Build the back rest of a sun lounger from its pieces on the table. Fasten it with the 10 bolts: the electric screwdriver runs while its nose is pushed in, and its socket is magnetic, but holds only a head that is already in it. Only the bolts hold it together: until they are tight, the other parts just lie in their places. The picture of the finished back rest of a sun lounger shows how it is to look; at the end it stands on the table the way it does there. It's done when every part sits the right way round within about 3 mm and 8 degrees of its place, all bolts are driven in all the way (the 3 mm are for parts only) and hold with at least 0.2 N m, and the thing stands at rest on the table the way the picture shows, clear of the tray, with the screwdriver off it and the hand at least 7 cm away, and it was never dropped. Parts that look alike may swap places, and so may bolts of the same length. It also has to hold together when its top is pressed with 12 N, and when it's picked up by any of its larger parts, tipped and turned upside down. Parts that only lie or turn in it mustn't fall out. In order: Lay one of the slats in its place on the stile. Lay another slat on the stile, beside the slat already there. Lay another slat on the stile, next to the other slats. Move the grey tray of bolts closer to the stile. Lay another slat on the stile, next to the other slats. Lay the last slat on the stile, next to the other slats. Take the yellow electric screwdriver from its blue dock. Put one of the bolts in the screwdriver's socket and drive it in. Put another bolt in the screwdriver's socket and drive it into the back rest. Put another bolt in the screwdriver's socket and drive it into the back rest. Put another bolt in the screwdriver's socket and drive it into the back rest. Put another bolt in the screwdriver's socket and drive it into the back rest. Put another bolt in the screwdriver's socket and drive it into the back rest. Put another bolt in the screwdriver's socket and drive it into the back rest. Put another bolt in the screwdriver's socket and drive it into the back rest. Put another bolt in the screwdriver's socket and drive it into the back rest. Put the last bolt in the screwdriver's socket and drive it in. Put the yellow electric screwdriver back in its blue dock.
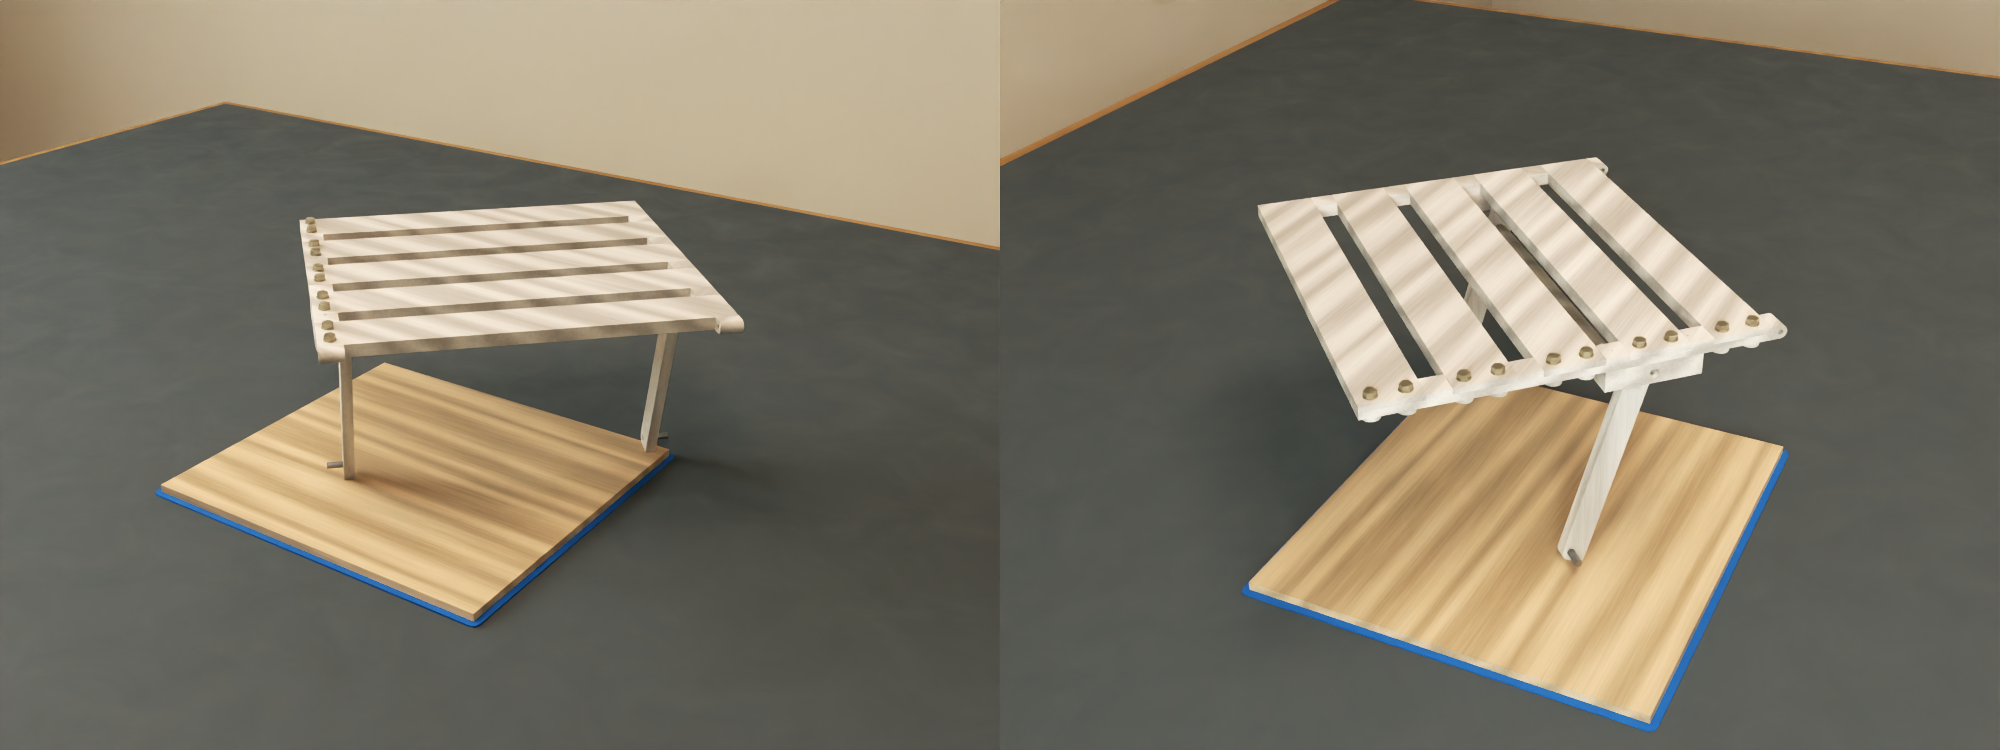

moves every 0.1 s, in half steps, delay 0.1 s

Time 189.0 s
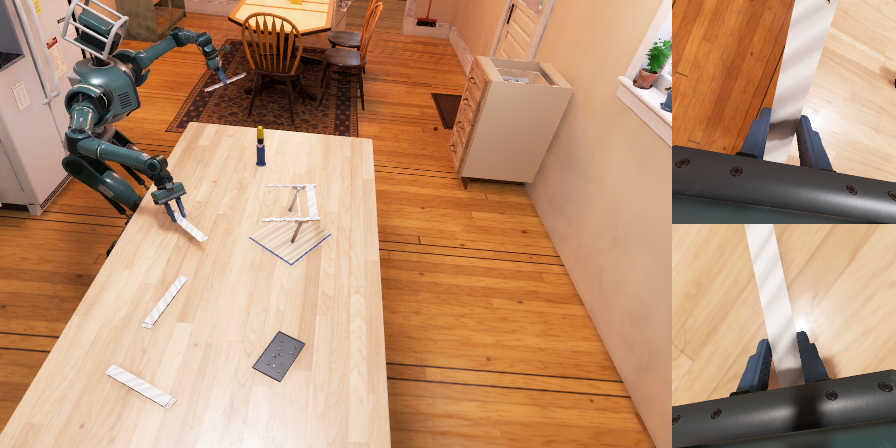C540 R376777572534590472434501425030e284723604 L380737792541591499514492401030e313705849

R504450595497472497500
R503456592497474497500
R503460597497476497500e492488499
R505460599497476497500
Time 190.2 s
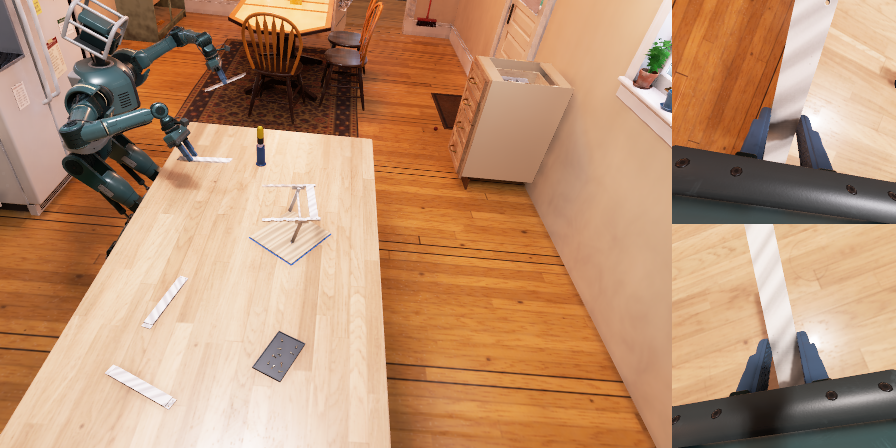C540 R377750635554583486484494401030e284716605 L380737792541591499514492401030e313705850

R502470601492476493500
R505470599490474492500
R505470593490472492500
R502474584490472492500
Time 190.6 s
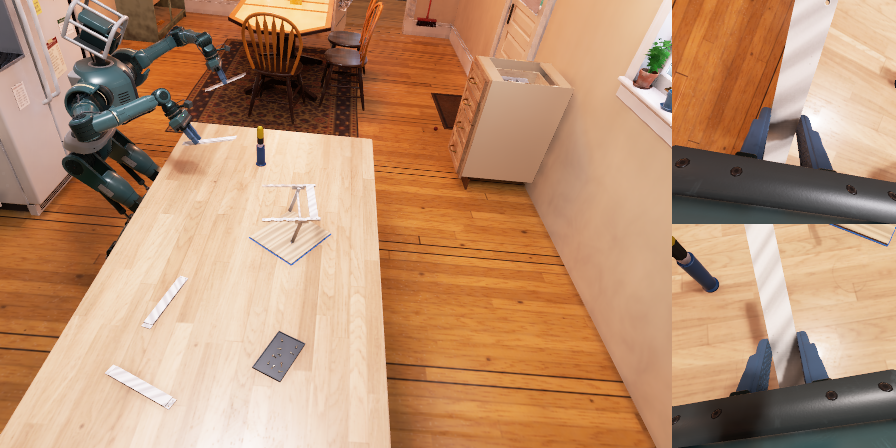C540 R378743658560579492503488401030e293710609 L380737792541591499514492401030e313705850

R501482562492478493500
R503488539494484494500
R502494518
hold
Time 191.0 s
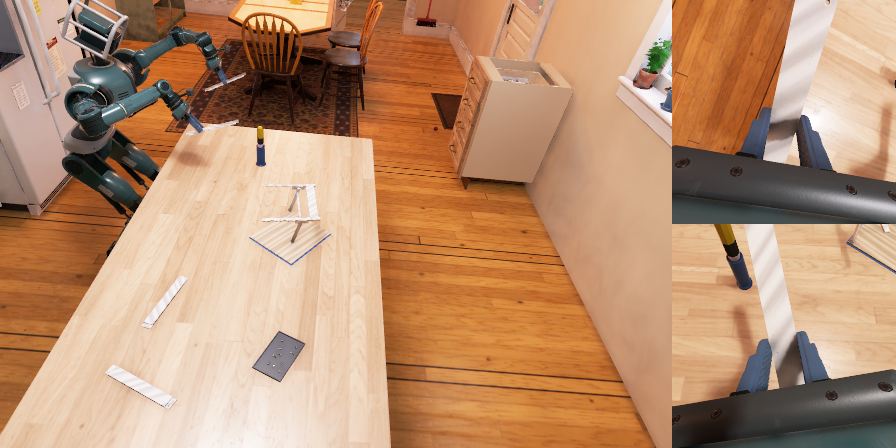C540 R378739672566575498519481404030e299707613 L380737792541591499514492401030e313705850

hold
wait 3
B500502500
B499507500
B498512500
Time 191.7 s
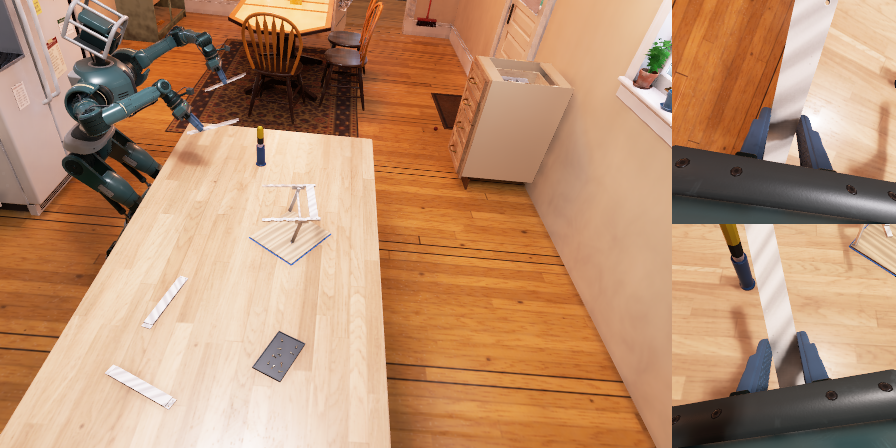C540 R378739673566575498519481404030e299707614 L380737792541591499514492401030e313705851

R499498502 B497517500
B496521501
B496525501
B495529501
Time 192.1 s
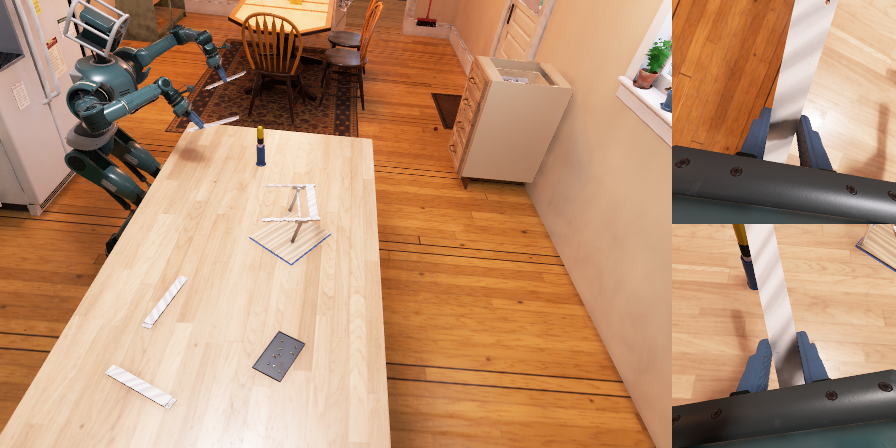C540 R377739680566575498519481404030e298707620 L379737799541591499514492401030e312705857

B495532500
B495534500
B494535501
B494536501
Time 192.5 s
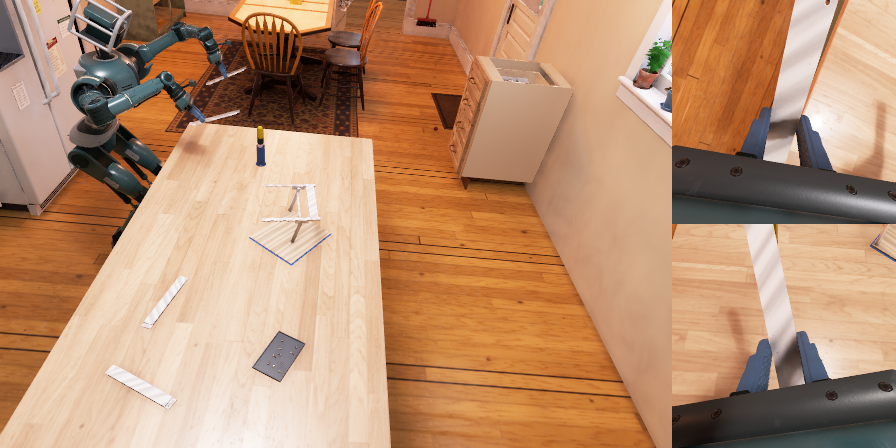C540 R375739696566575498519481404030e296707638 L377737815541591499515492401030e309705875

B494537501
B494536500
B494535500
B495532501
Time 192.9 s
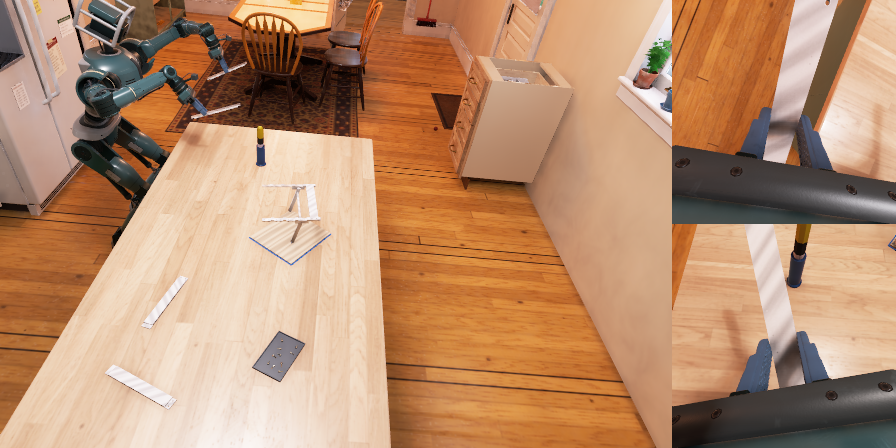C540 R373739712566575498519481404030e294707654 L375737832541591499515492401030e307705891

B495530501
B496526500
B496522500
B497518501
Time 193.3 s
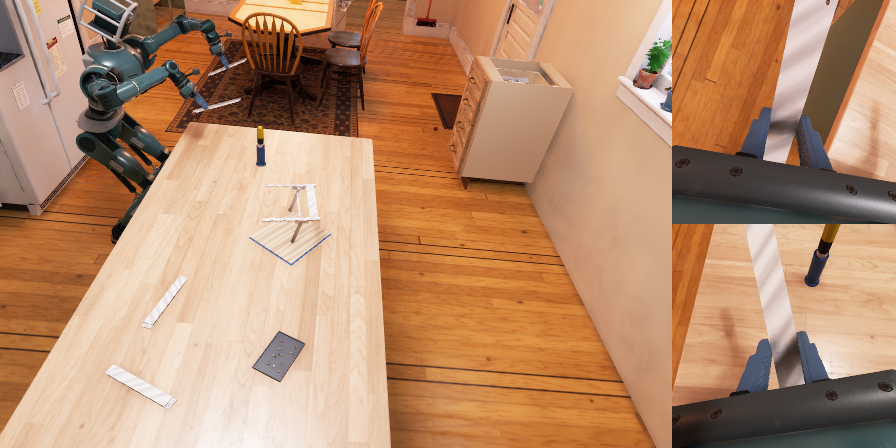C540 R372739724566575498519481404030e293707664 L373737843541591499515492401030e306705900

B498514501
B499508500
B500503499
B500502498
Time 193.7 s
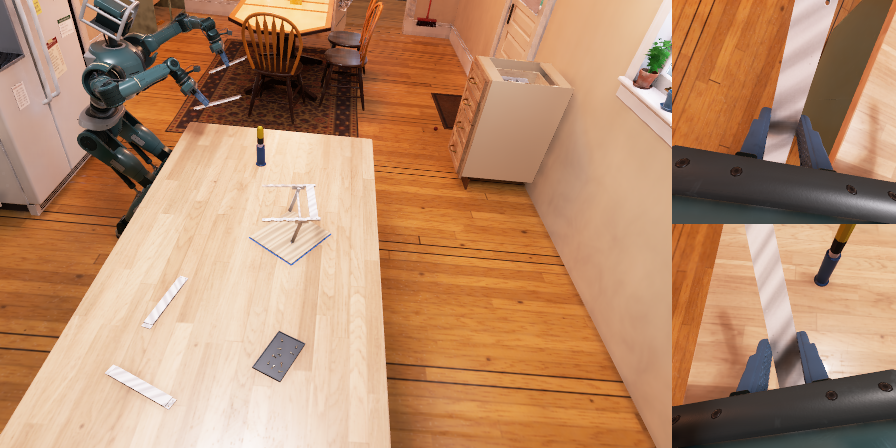C540 R371739730566575498520481404030e293707670 L373737850541591499515492401030e305705907

B500503494
B500506490
B500509486
B500512481
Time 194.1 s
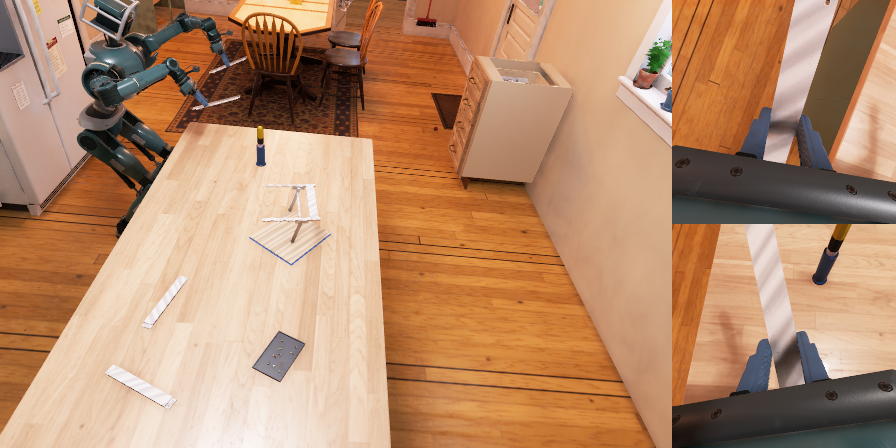C540 R370739729566575497517481403030e289707671 L374737848541591498513492401030e308705907

B500514477
B500516474
B500518469
B501521465
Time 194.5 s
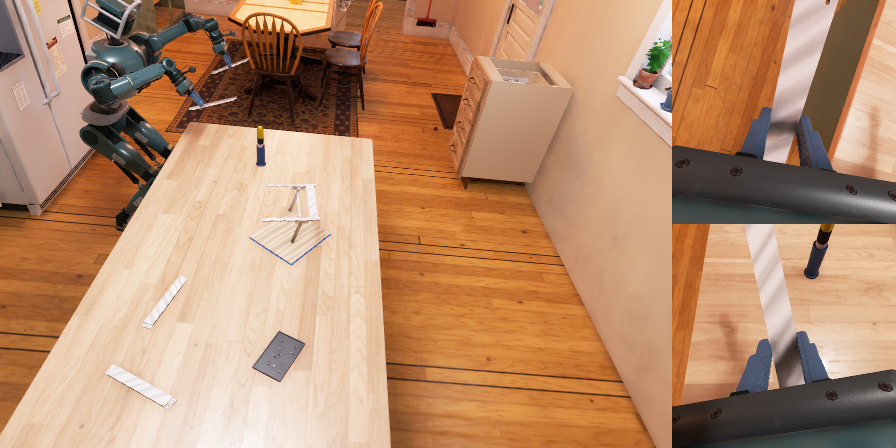C540 R365739726565575492510481402030e280707675 L378737845540591495506492400030e318705909

B501523462
B501525459
B501526456
B501529452
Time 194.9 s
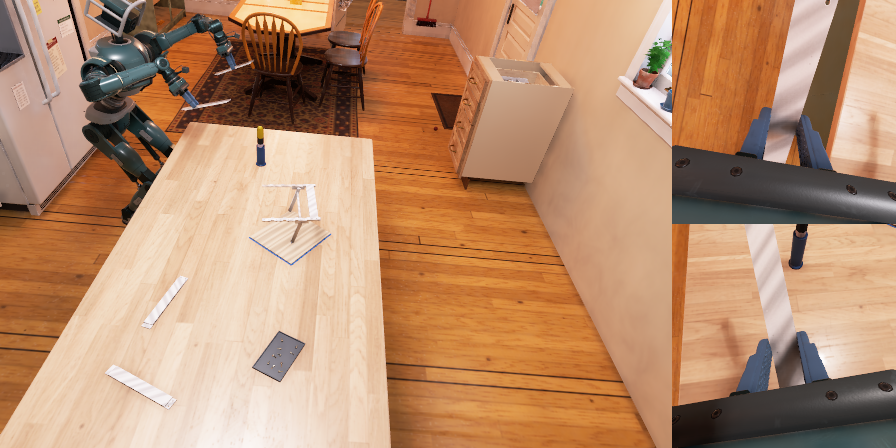C540 R359739723564575485500481402030e270707680 L384737840539591491495492400030e328705909

B501530449
B502532447
B502533445
B502535442
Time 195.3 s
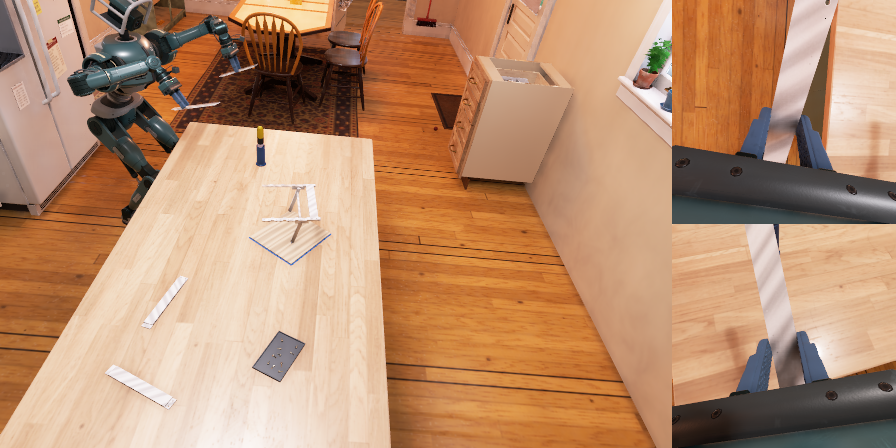C540 R347739719561575475483481403030e249707694 L392737829537591484478492403030e352705907

B502536440
B502536439
B502537438
B502539435
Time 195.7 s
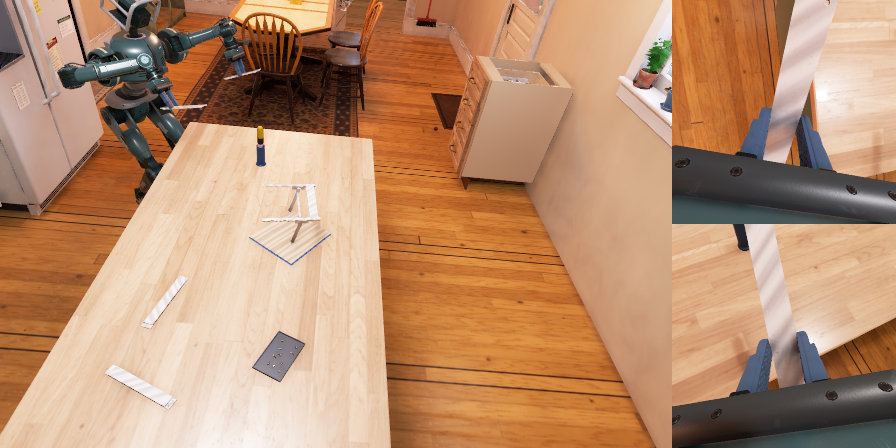C540 R335739717556575465468481407030e237707705 L397737819534591478463492408030e368705903

L502500501498500499500 B502539435
B503539435
L500500500 B503539435
B502539434
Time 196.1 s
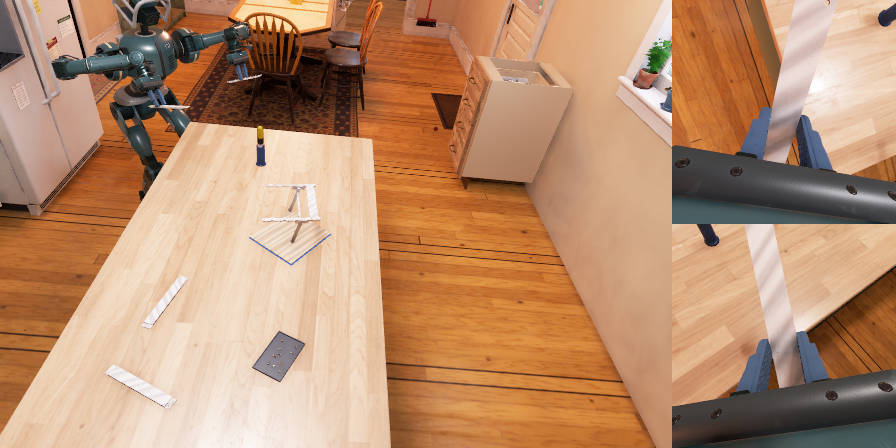C540 R320739717548575455450481416030e222707726 L402737805529591471445492417030e390705893

B502539434
B502539434
B503539435
B502538437
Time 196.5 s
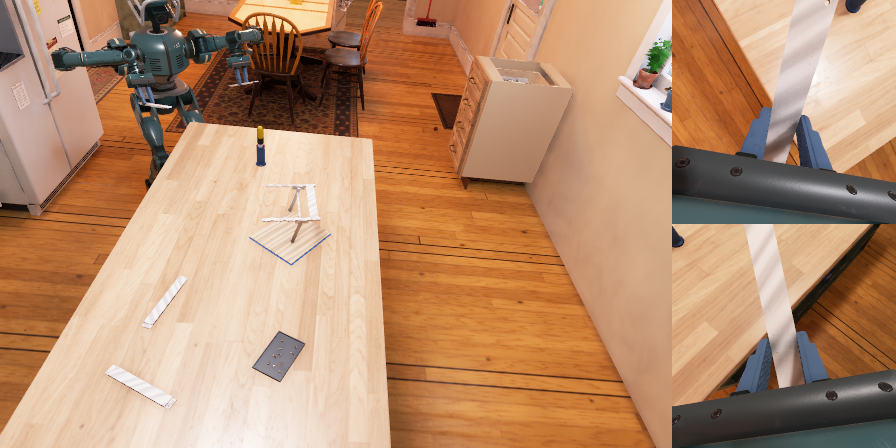C540 R306739720537575446434481428030e211707749 L403737790523591466429492430030e409705878

B502537438
B502536439
B502536440
B502534444
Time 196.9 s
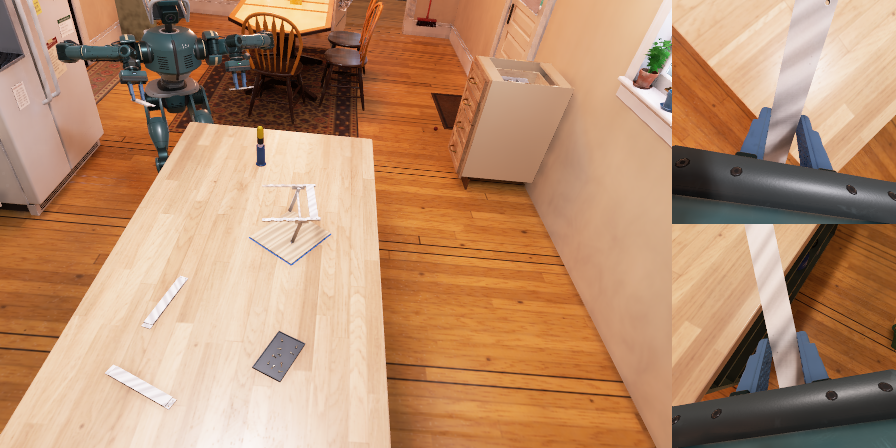C540 R292739727525575439420481443030e205707778 L402737774515591462416492447030e428705857

B502533445
B501532447
B501530450
B501528452
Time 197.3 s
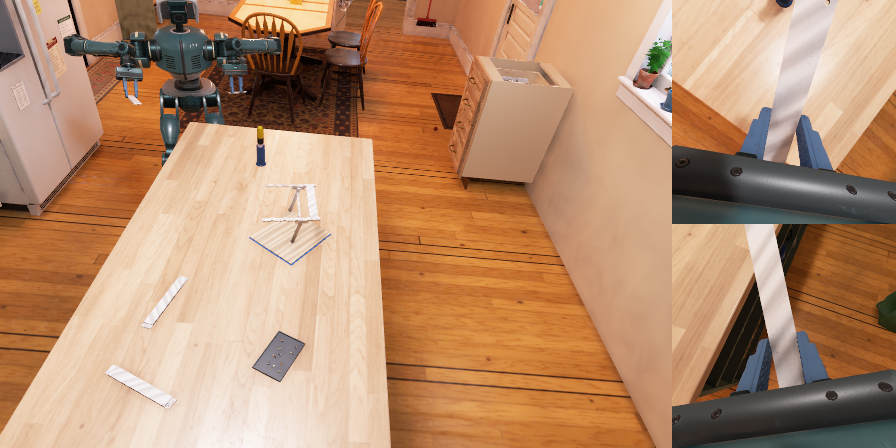C540 R283739733516575436412481456030e204707793 L399737763509591460409492459030e436705844

B501526456
B501524460
B501522463
B501520467
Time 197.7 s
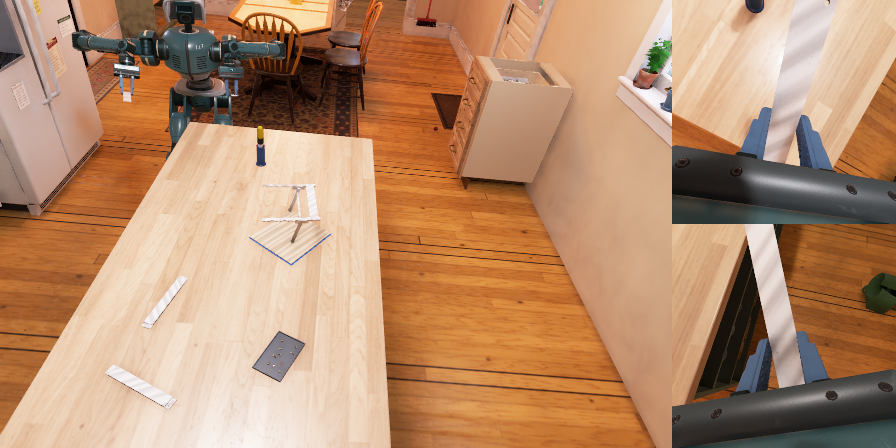C540 R275739740507575435407481468030e206707810 L394737754504591459404492472030e442705829

B500518471
B500516474
B500513478
B500510483
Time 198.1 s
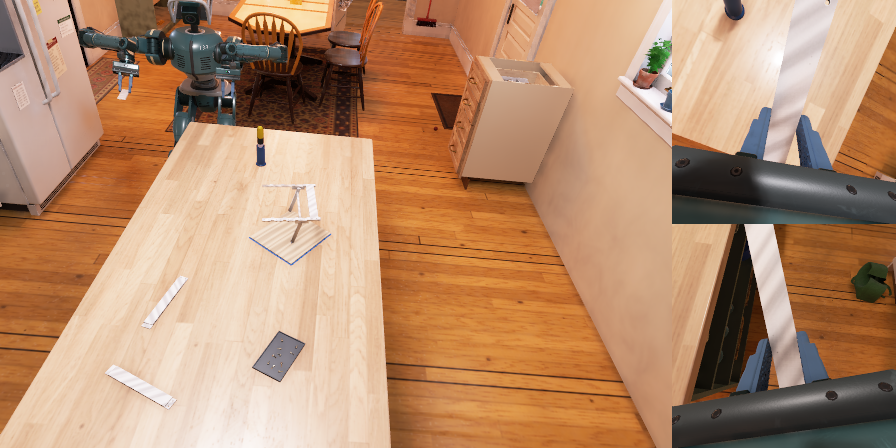C540 R271739745501575434405481477030e209707822 L391737748500591459402492481030e446705818

B500508487
B500505491
B500503494
hold
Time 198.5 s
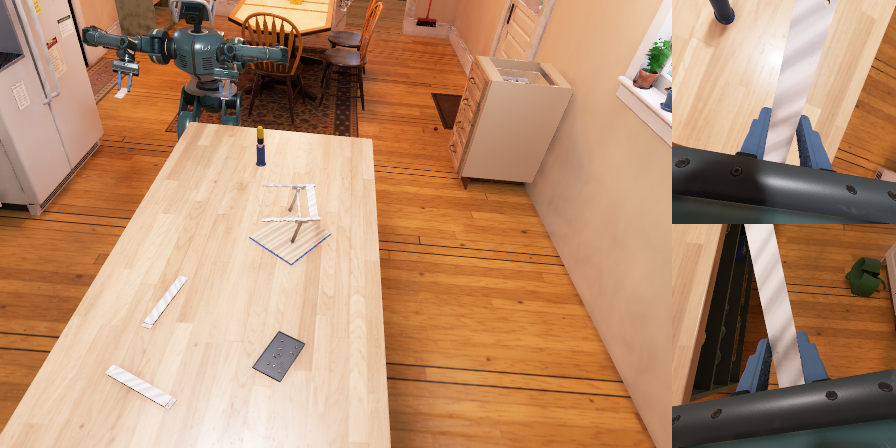C540 R269739748498575434404481481030e210707827 L389737746498591459401492486030e447705813

B500501500
B500503501
B500505500
B500506500
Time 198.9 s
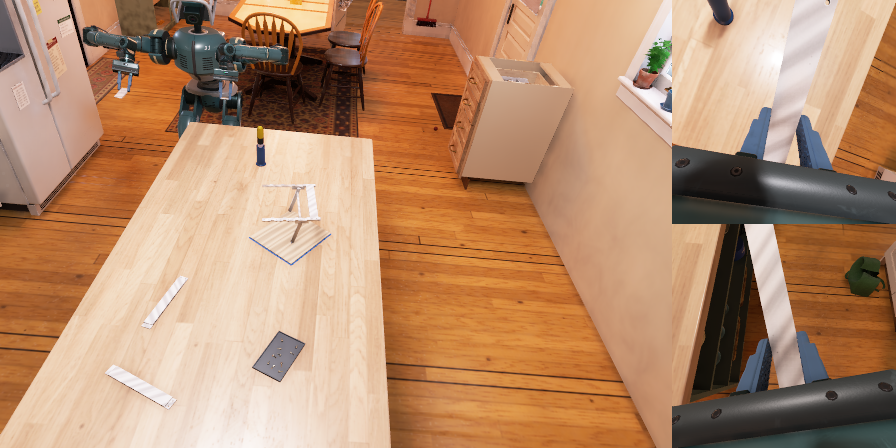C540 R270739748498575434404481481030e211707827 L390737745498591459401492486030e448705813

B500507500
B500509500
B500510500
B500512500
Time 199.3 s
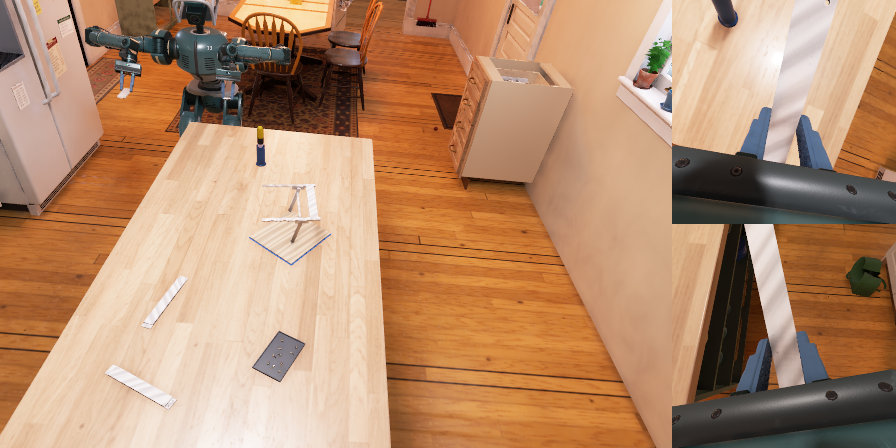C540 R273739748498575434404481481030e214707827 L392737745498591459401492486030e450705813

B500513500
B500515500
B500516500
B500517500
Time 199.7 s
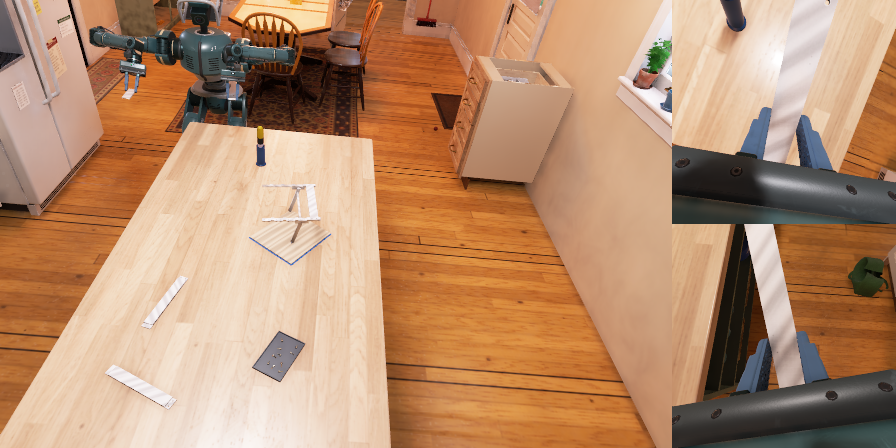C540 R279739747498575434404481481030e221707827 L399737745498591459401492486030e458705813

B500518500
B500520500
B500522500
B500523500
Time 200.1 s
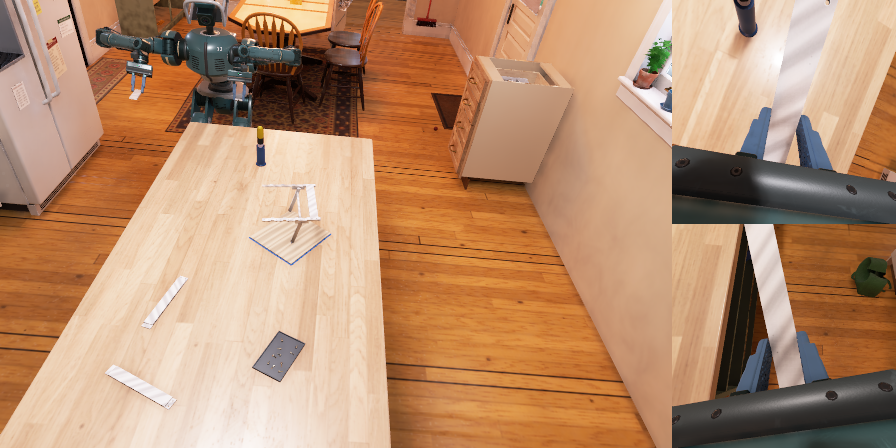C540 R288739747498575434404481481030e230707826 L407737745498591459401492486030e467705812

B500524499
B500525499
B500526500
B500527500
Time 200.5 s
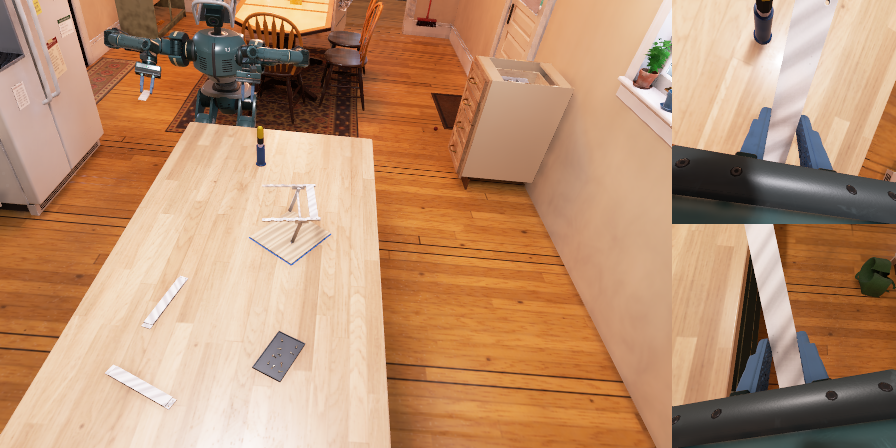C540 R298739747498575434404481481030e241707826 L418737744498591459401492486030e477705812

B500528500
B500529500
B500531500
B500532500
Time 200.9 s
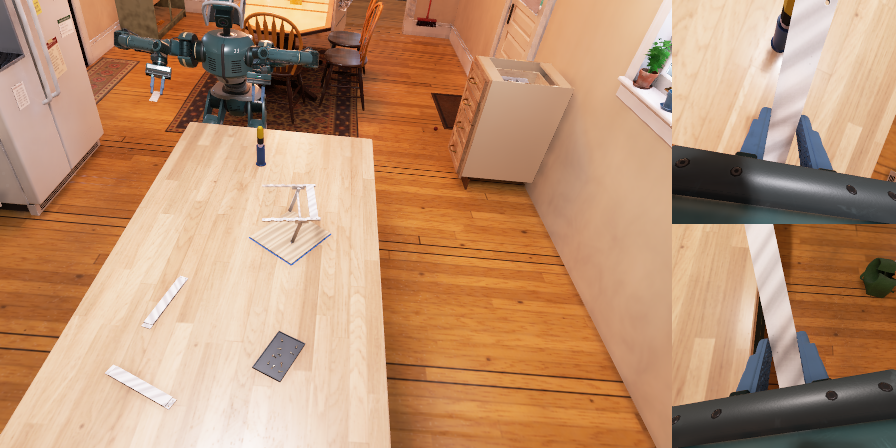C540 R311739746498575434404481481030e254707825 L430737744498591459401492486030e490705811

B500532500
B500533500
B500534500
B500535500
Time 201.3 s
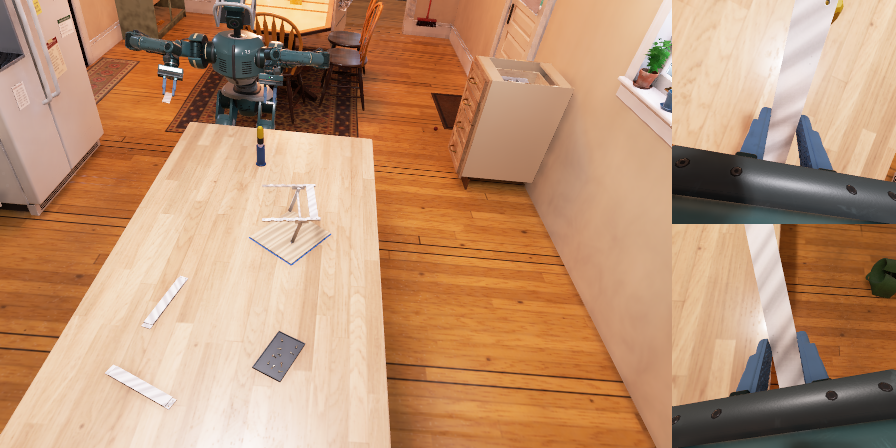C540 R323739746498575434404481481030e265707825 L443737743498591459401492486030e501705811

B500536500
B500536500
B500538500
B500539500
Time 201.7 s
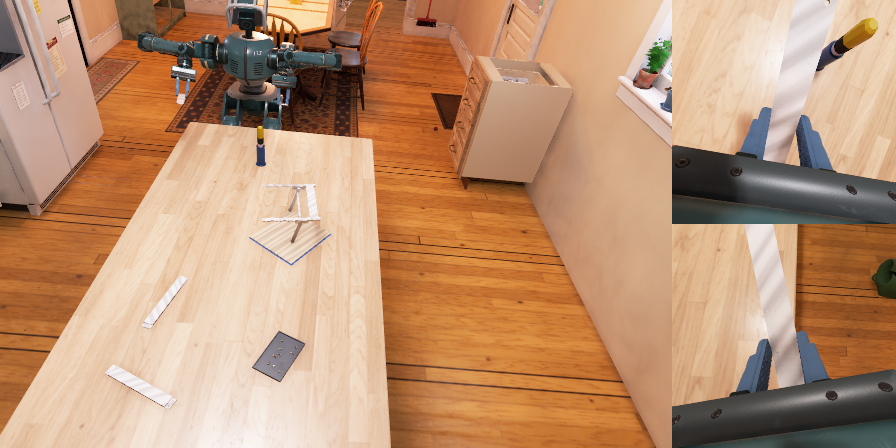C540 R339739745498575434404481481030e280707824 L459737742498591459401492486030e517705810

B500539499
B500539499
B500539500
B500539500
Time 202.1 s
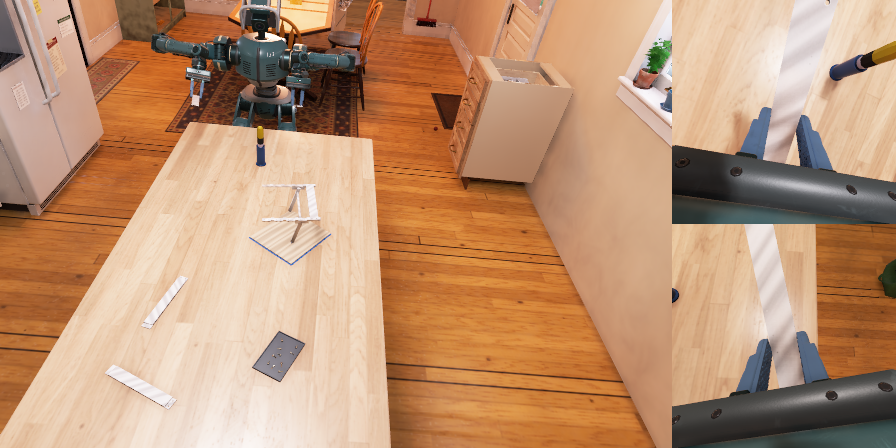C540 R356739744498575434404481482030e297707824 L476737741498591459401492486030e534705809

B500540500
B500541500
B500541500
B500540500
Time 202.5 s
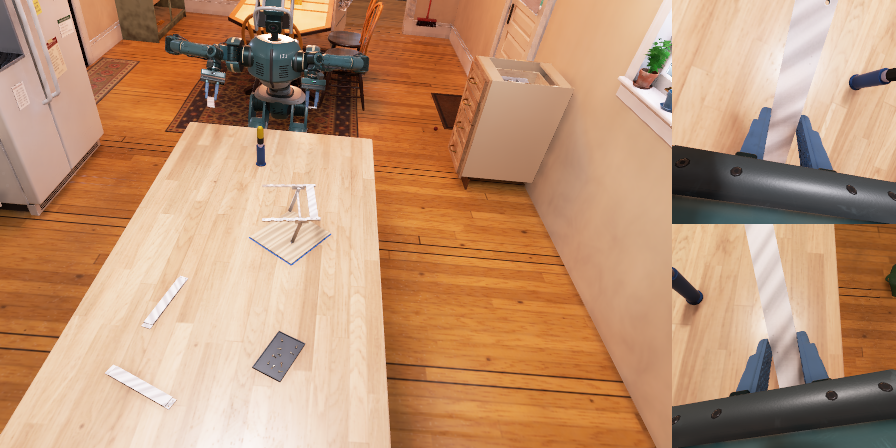C540 R376739743498575434404481482030e319707823 L496737741498591459401492486030e556705808

B500541500
B500541500
B500541500
B500540500
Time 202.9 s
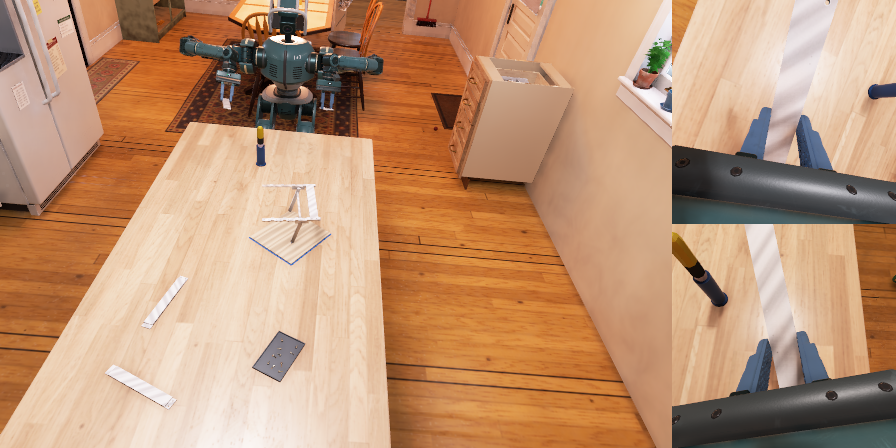C540 R392739743498575434404481482030e333707822 L511737740498591459401492486030e569705807

B500540500
B500541499
B500541499
B500541500
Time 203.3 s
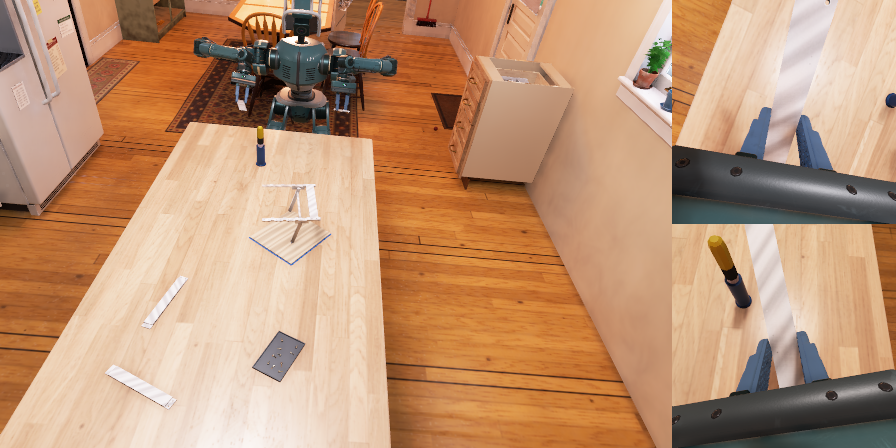C540 R411739742497575434404481482030e355707821 L531737739498591459401492486030e592705806

B500540500
B500540500
B500539500
B500538500
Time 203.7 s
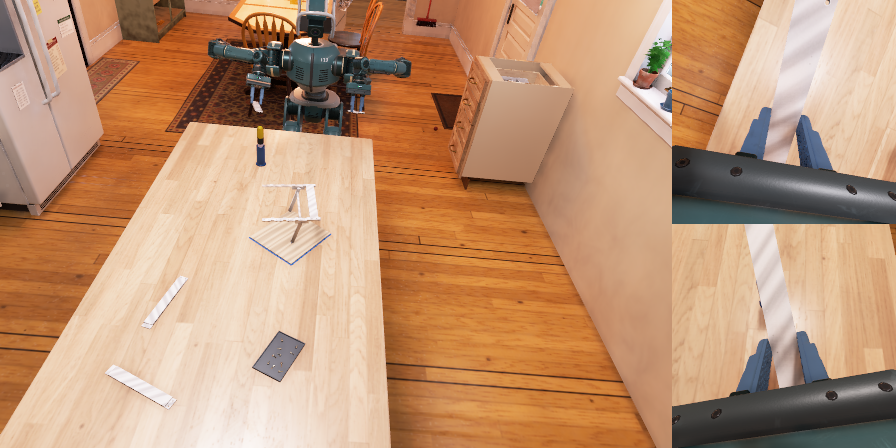C540 R427739741497575434404481482030e368707821 L547737738498591459401492486030e605705806

B500537500
B500537500
B500536500
B501537500
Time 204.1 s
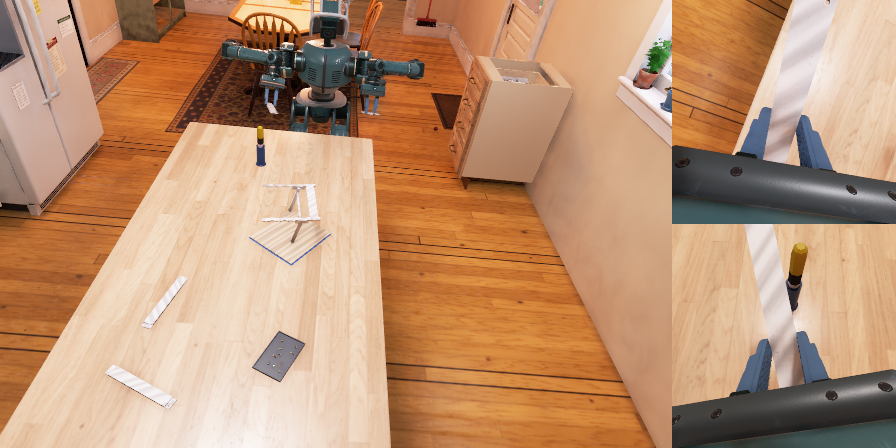C540 R444739741497575434404481482030e385707820 L563737737498591459401492486030e621705805

B501536500
B500534500
B499533499
B500533499
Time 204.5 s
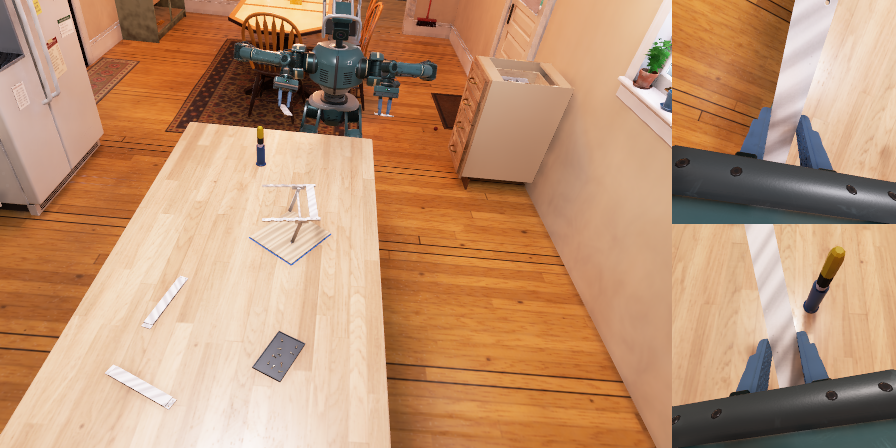C540 R459739739497575434404481482030e400707819 L579737736498591459401492486030e637705804

B500532500
B500531500
B500530500
B500528500
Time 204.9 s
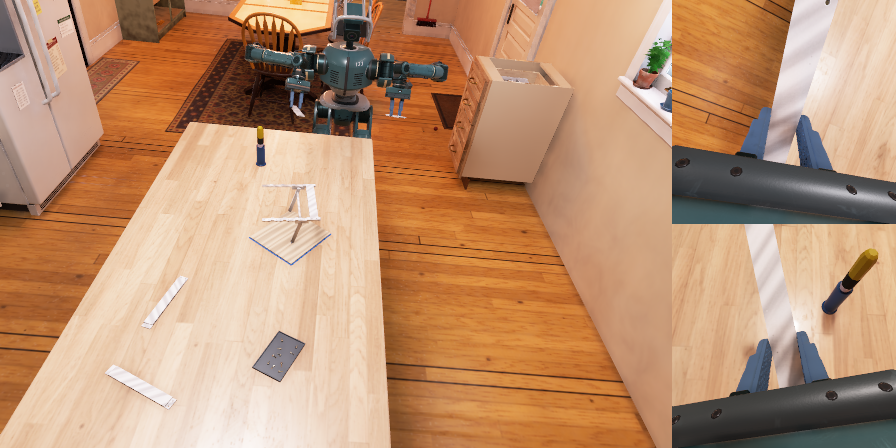C540 R475739739497575434404481482030e418707819 L594737736498591459401492487030e654705803

B500527500
B500527500
B500526500
B500524500
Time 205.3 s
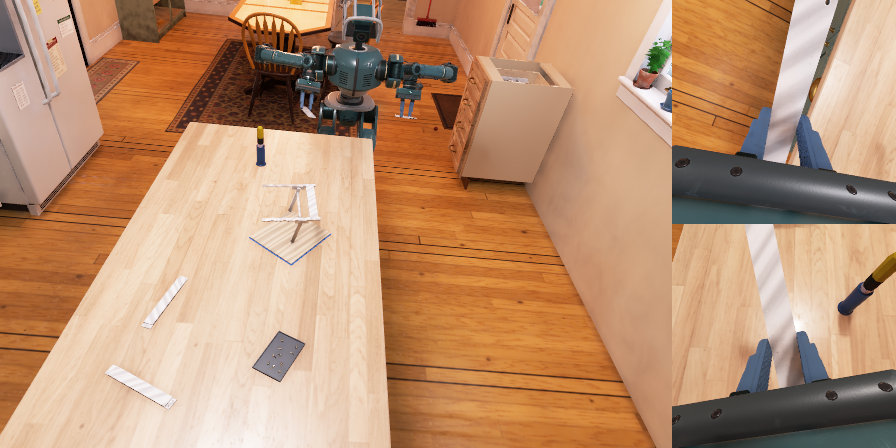C540 R487739738497575434404481482030e430707818 L607737735498591459401492487030e666705802

B500523500
B500521500
B500520500
B500519500
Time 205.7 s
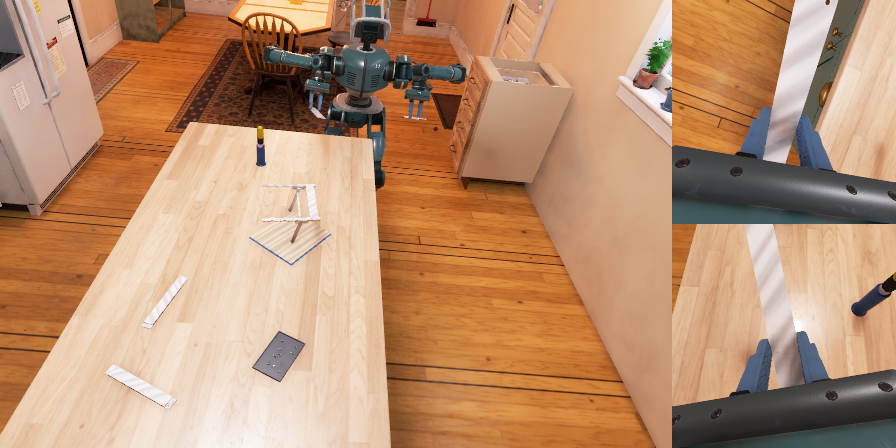C540 R497739738497575434404481482030e439707818 L616737735498591459401492487030e676705802

B500518500
B500516500
B500515500
B500513500
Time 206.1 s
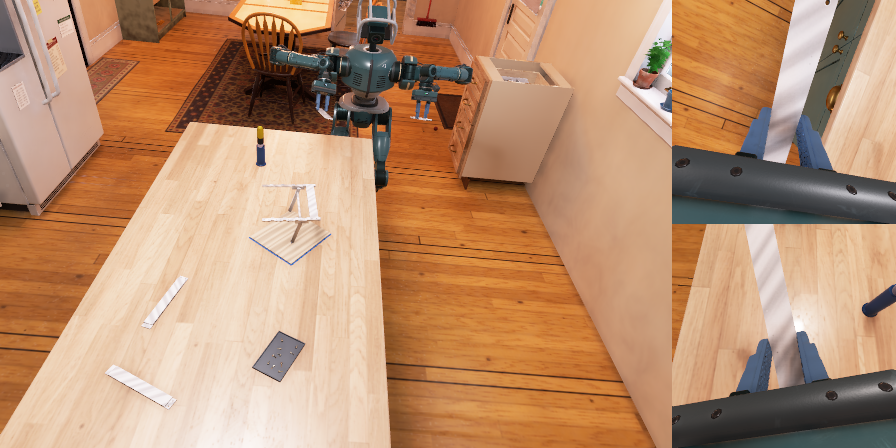C540 R504739738497575434404481482030e446707817 L624737734498591459401492487030e683705802

B500512500
B500511500
B500509500
B500508500
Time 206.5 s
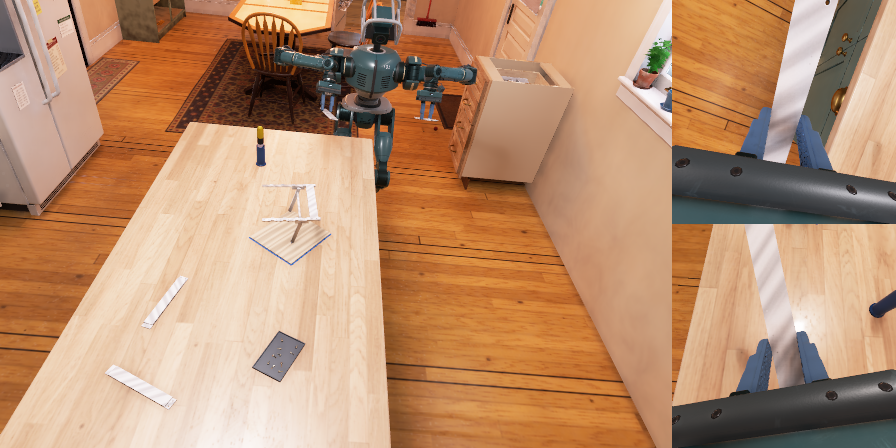C540 R510739737497575434404481482030e451707817 L629737734498591459401492487030e688705801

B500506500
B500505500
hold
B500502500
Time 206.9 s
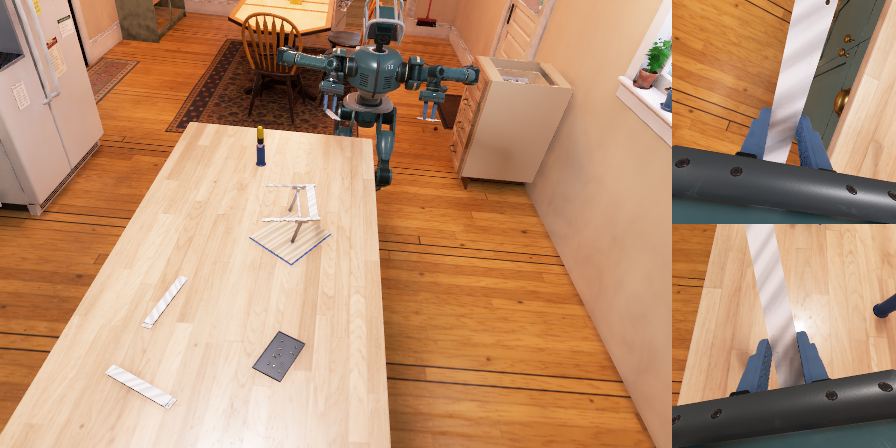C540 R512739737497575434404481482030e453707817 L631737734498591459401492487030e690705801

B500501499
B500502496
B500505492
B500508487
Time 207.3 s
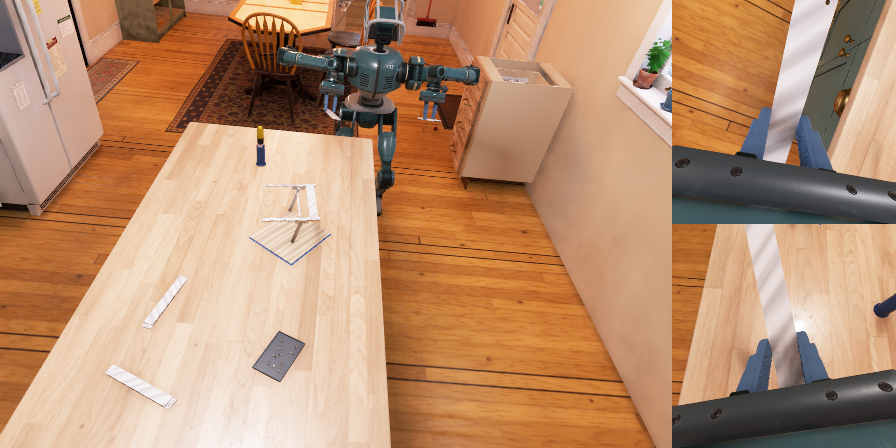C540 R512739738497575434403481483030e454707818 L631737734498591459401492487030e690705800

B500510483
B500512480
B501515476
B501518471
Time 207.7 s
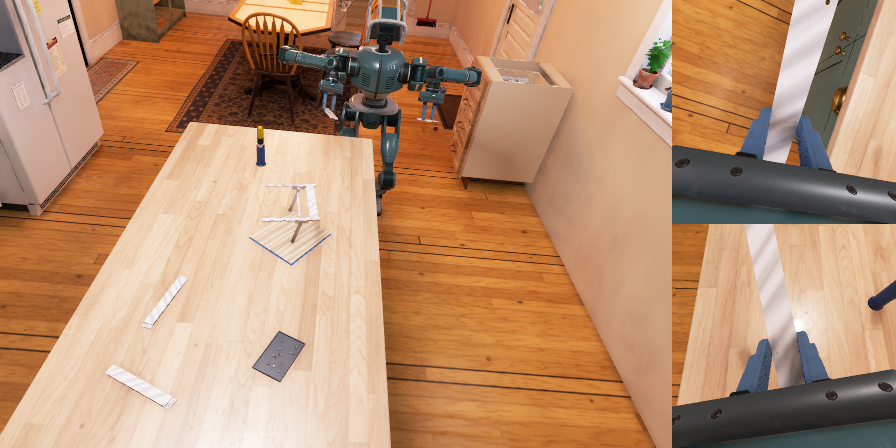C540 R510739741494575435403481487030e456707823 L629737731496591459401492492030e691705795

B501520467
B500521464
B500523461
B501526458
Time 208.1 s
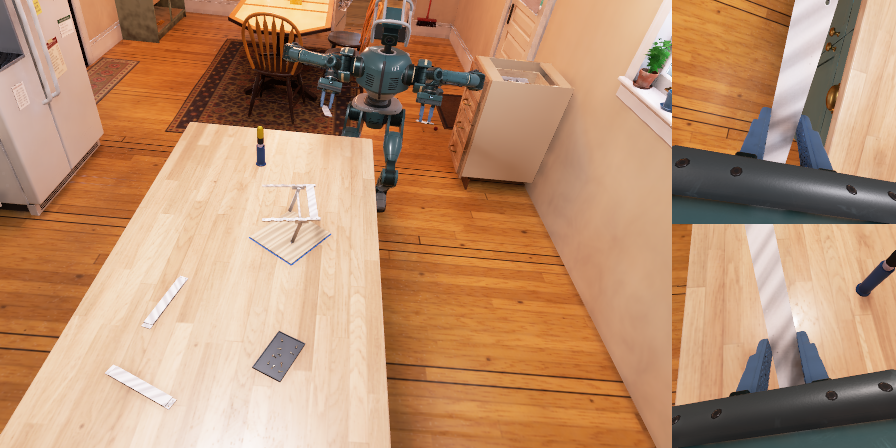C540 R506739748487575436402481498030e462707838 L623737725491591460400492503030e692705780

B502528455
B502529451
B501530449
B501532446
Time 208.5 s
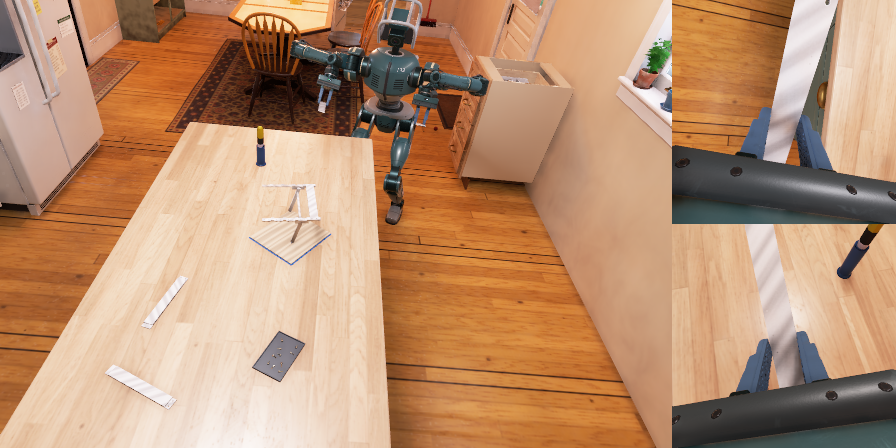C540 R503739756479575438402481510030e470707849 L617737719486591461402492515030e692705766

B502534444
B502535442
B502537439
B502537439
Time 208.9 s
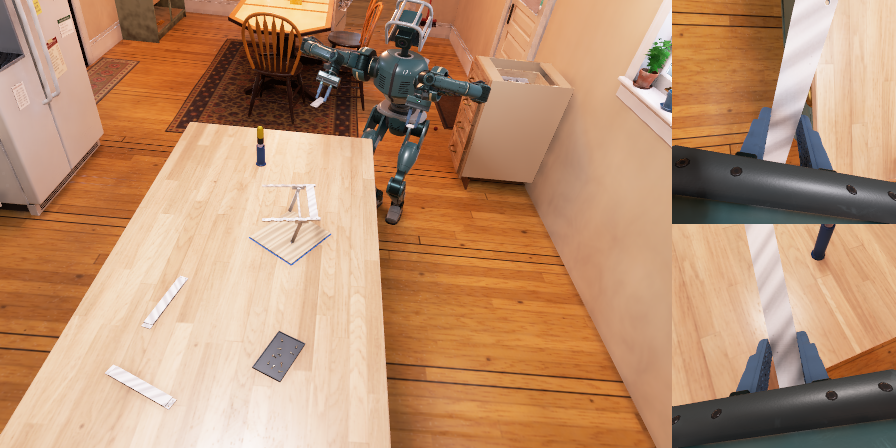C540 R500739770467575443406481529030e487707870 L604737711479591465406492534030e686705741

B502538438
B502538436
B502539435
B502539435
